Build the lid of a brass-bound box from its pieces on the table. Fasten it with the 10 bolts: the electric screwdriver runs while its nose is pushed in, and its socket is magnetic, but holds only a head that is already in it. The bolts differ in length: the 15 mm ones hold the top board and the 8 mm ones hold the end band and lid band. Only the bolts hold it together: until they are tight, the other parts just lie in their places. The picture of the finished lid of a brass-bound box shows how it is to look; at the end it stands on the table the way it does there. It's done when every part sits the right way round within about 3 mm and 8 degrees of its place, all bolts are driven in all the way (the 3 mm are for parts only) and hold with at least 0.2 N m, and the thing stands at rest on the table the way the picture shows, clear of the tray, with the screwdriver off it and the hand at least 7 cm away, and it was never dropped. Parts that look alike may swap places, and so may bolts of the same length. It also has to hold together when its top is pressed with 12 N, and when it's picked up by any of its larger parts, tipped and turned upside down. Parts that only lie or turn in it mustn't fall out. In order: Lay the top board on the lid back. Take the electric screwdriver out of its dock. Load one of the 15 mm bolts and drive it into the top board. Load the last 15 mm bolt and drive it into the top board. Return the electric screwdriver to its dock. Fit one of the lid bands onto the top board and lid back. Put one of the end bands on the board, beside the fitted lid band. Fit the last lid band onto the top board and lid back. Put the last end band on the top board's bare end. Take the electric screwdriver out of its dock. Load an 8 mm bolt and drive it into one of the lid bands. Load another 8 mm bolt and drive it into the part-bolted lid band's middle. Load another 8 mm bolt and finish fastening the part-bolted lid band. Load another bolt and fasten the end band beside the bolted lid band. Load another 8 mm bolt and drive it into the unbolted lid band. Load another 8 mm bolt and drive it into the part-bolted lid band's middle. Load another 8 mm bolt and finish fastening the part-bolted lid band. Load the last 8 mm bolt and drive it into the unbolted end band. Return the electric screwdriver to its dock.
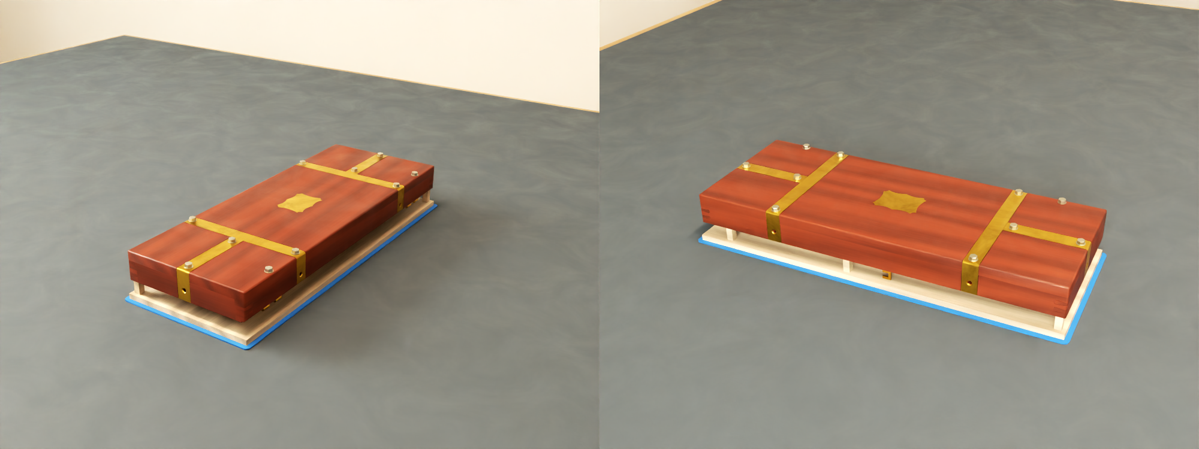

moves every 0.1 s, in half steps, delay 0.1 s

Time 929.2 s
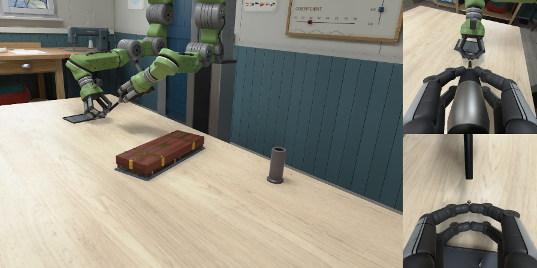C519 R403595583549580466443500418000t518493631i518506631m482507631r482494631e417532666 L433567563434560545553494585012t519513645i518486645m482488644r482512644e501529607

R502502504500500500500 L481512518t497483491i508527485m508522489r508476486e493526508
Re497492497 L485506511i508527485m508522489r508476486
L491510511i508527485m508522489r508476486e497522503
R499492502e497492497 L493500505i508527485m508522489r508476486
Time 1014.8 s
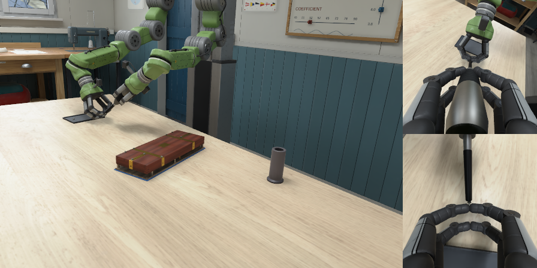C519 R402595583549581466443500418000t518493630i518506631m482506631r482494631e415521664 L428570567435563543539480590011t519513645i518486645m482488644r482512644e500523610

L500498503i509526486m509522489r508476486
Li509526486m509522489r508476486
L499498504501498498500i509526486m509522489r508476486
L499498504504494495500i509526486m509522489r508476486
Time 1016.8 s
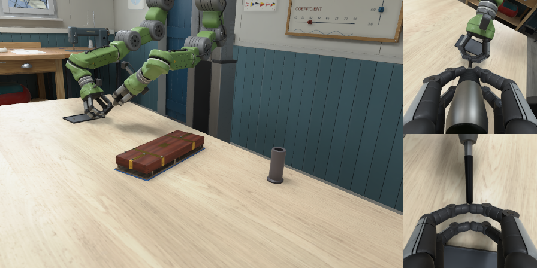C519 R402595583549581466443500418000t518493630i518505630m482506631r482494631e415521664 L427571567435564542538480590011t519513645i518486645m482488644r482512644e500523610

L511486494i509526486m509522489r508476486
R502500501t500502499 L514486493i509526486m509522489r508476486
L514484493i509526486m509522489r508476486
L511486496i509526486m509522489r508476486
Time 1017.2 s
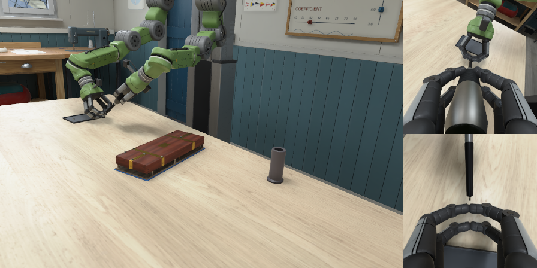C519 R403595583549581466443500418000t518494630i518505630m482506631r482494631e415521664 L429569565435564542539480590011t519513644i518486645m482488644r482512644e500522609

L508490497i509526486m509522489r508476486
Li509526486m509522489r508476486
Li509526486m509522489r508476486
L500496503i509526486m509522489r508476486
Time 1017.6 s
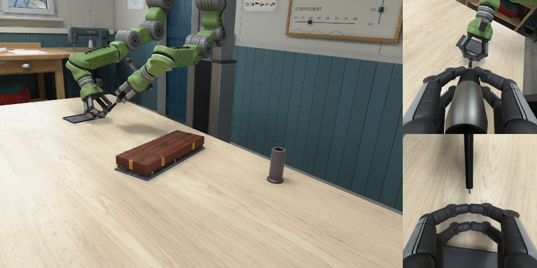C519 R403595583549581466443500418000t518494630i518505630m482506631r482494631e415521664 L431567564435564542539480590011t519513644i518486645m482488644r482512644e501521609

Li509526486m509522489r508476486
Li509526486m509522489r508476486
Li509526486m509522489r508476486
Li509526486m509522489r508476486
Li509526486m509522489r508476486
Li509526486m509522489r508476486
Li509526486m509522489r508476486
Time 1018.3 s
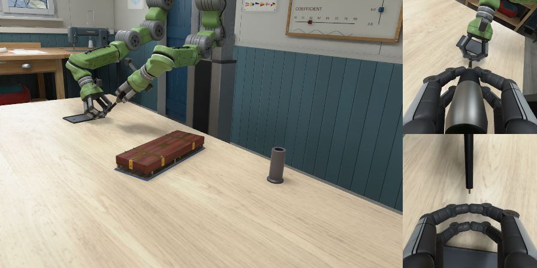C519 R403595583549581466443500418000t518494630i518505630m482506631r482494631e415521664 L431567564435564542539480590011t519513644i518486645m482488644r482512644e501521609

Li509526486m509522489r508476486
Li509526486m509522489r508476486
Li509526486m509522489r508476486
Li509526486m509522489r508476486
Li509526486m509522489r508476486
Li509526486m509522489r508476486
Li509526486m509522489r508476486
Li509526486m509522489r508476486
Li509526486m509522489r508476486
Li509526486m509522489r508476486
Li509526486m509522489r508476486
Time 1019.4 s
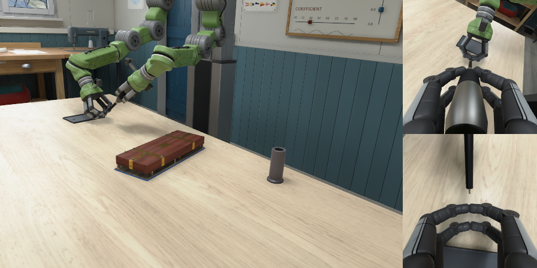C519 R403595583549581466443500418000t518494630i518505630m482506631r482494631e415521664 L431567564435564542539480590011t519513644i518486645m482488644r482512644e501521609

Li509526486m509522489r508476486
Li509526486m509522489r508476486
Li509526486m509522489r508476486
Li509526486m509522489r508476486
Li509526486m509522489r508476486
Li509526486m509522489r508476486
Li509526486m509522489r508476486
Li509526486m509522489r508476486
Li509526486m509522489r508476486
Li509526486m509522489r508476486
Li509526486m509522489r508476486
Li509526486m509522489r508476486
Li509526486m509522489r508476486
Li509526486m509522489r508476486
Li509526486m509522489r508476486
Li509526486m509522489r508476486
Li509526486m509522489r508476486
Li509526486m509522489r508476486
Li509526486m509522489r508476486
Li509526486m509522489r508476486
Li509526486m509522489r508476486
Li509526486m509522489r508476486
Li509526486m509522489r508476486
Li509526486m509522489r508476486
Li509526486m509522489r508476486
Li509526486m509522489r508476486
Li509526486m509522489r508476486
Li509526486m509522489r508476486
Li509526487m509522489r508476486
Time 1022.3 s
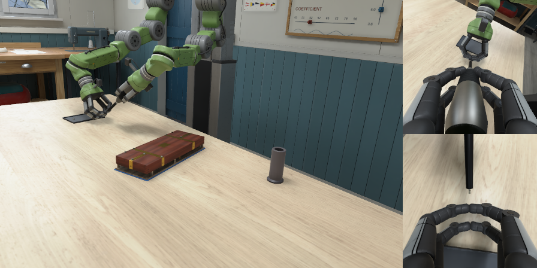C519 R403595583549581466443500418000t518494630i518505630m482506631r482494631e415521664 L431567564435564542539480590011t519513644i518486645m482488644r482512644e501521609

Li509526487m509522489r508476486
Li509526486m509522489r508476486
R497492503499498504500t500501499i500499499m500497498r500503498e500506500 L504492501i509526486m509522489r508476486
R493480502496490507500t500498500i500502500m500501499r500499499 L511484496498500499500t497483492i509526486m509522489r508476486
R486464501491476516500t500495500i500506501m500504500r500495500 L522468487498500496500i509526486m509522489r508476486
R474444499486462528500t500495500i500507501m500505500r500494500 L534450476495500493500i509526486m509522489r508476486
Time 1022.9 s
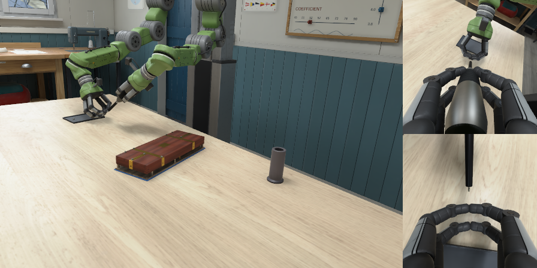C519 R402593583548581467446498416000t518493630i518505630m482507630r482494631e415522664 L432566563435564542538480590011t519513644i518486645m482488644r482512644e501521609

R467438501483450535500 L547438467492500491500i509526486m509522488r508476486e504480483
R465440501482442540500 L557434462492500491500i509526486m509522488r508476486e507486477
R463458503484438539500 L565438456491500489500i509526486m509522488r508476486
R463474500487436539500 L567446450489500488500i509526486m509522489r508476486e508468467
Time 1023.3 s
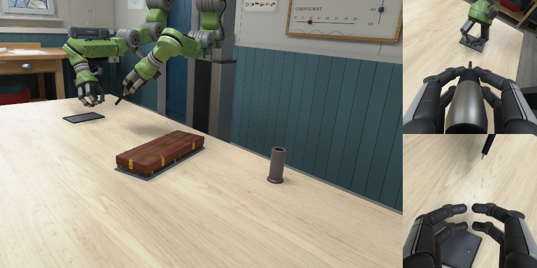C519 R395582582537588471481477405007t518488630i518511631m482511631r482488631e416520664 L441555556439569539537482591011t519513645i518486645m482488644r482512644e502517605

R462488501489436541500e496490483 L571458445489500488500i509526486m509522489r508476486
R462496501490436539500 L575474441489498485500i509526486m509522489r508476486
R460496500494434537500 L579484439488498484500i509526486m509522489r508476486
R462502501498432536500 L582496439486500485500i509526486m509522489r508476486
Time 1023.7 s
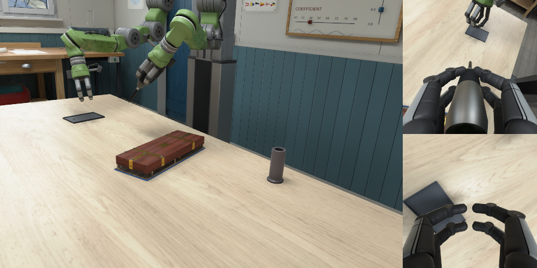C519 R386578582522595478535471411008t518488630i518512631m482512631r482488631e415518661 L456547544445577533535486593011t519513645i518486645m482488644r482512644e505509599

R462506498500432534500 L582496439486500485500i509526486m509522489r508476486
R465522501502432534500 L584496440488498484500i509526486m509522489r508476486
R465538501504432532500 L584496440488498484500i509526486m509522489r508476486
R463556500505434531500 L582498439486500485500i509526486m509522489r508476486
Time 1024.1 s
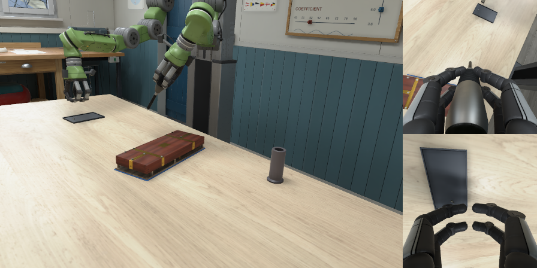C519 R378581582507599485580486441008t518488630i518512631m482512631r482488631e414518657 L474547530454585525533490594011t519513645i518486645m482488644r482512644e508505590

R467560501506444526500 L579502439486500485500i509526486m509522489r508476486e520492459
R477556502504460520500e497500485 L577506442486498485500i509526486m509522489r508476486
R487542502502476513500 L573510447486498485500i509526486m509522489r508476486
R495520503 L570508450486498485500i509526486m509522489r508476486e518502468
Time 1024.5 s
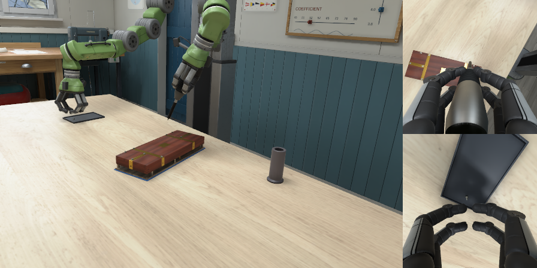C519 R370594581493599490598505481008t518488630i518512631m482512631r482488631e413519653 L493549514464592516532496595011t519513645i518486645m482488644r482512644e514504580

R500512506500498503500 L565518458489498488500i509526486m509522489r508476486
R500502503 L556518466489500491500i509526486m509522489r508476486
L539522476491500492500i509526486m509522489r508476486
L520522489i509526486m509522489r508476486
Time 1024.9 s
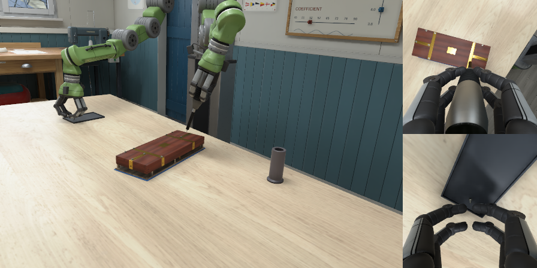C519 R370597581491599491598507483008t518488630i518512631m482512631r482488631e414520653 L505553506470595510531499595011t519513645i518486645m482488644r482512644e517505575

L507518498i509526486m509522489r508476486
L503512503i509526486m509522489r508476486
L502506504i509526486m509522489r508476486
Li509526486m509522489r508476486
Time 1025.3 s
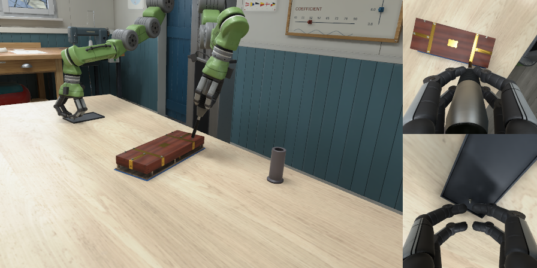C519 R370597581491599491598507483008t518488630i518512631m482512631r482488631e414520653 L508558503472596509531501595011t519513645i518486645m482488644r482512644e518508574

L500496503498500499500i509526486m509522489r508476486
Li509526486m509522489r508476486
Li509526486m509522489r508476486
L502494504i509526486m509522489r508476486
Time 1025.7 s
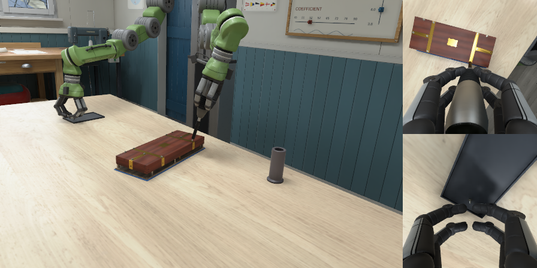C519 R370597581491599491598507483008t518488630i518512631m482512631r482488631e414520653 L508558503473596508531501595011t519513645i518486645m482488644r482512644e518509575

Li509526486m509522489r508476486
Li509526486m509522489r508476486
Li509526486m509522489r508476486
Li509526486m509522489r508476486
Li509526486m509522489r508476486
Li509526486m509522489r508476486
Lt497483491i509526486m509522489r508476486
Li509526486m509522489r508476486
Li509526486m509522489r508476486
Li509526486m509522489r508476486
Li509526486m509522489r508476486
Li509526486m509522489r508476486
Li509526486m509522489r508476486
Li509526486m509522489r508476486
Li509526486m509522489r508476486
Li509526486m509522489r508476486
Li509526486m509522489r508476486
Li509526486m509522489r508476486
Li509526486m509522489r508476486
Li509526486m509522489r508476486
Li509526486m509522489r508476486
Li509526486m509522489r508476486
Li509526486m509522489r508476486
Li509526486m509522489r508476486
Li509526486m509522489r508476486
Li509526486m509522489r508476486
Li509526486m509522489r508476486
Li509526486m509522489r508476486
Li509526486m509522489r508476486
Li509526486m509522489r508476486
Li509526486m509522489r508476486
Li509526486m509522489r508476486
L499498504i509526486m509522489r508476486
L498500506i509526486m509522489r508476486
L499502504i509526486m509522489r508476486
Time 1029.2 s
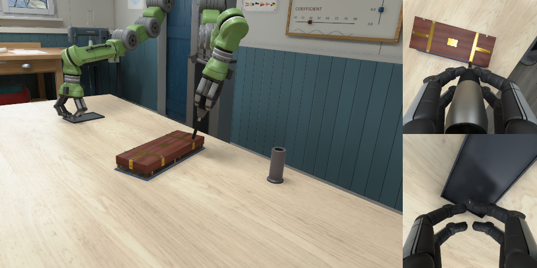C519 R370597581491599491598507483008t518488630i518512631m482512631r482488631e414520653 L508559503473596508531501595011t519513645i518486645m482488644r482512644e518509575

L500500503i509526486m509522489r508476486
Li509526486m509522489r508476486
L502498504i509526486m509522489r508476486
Li509526486m509522489r508476486
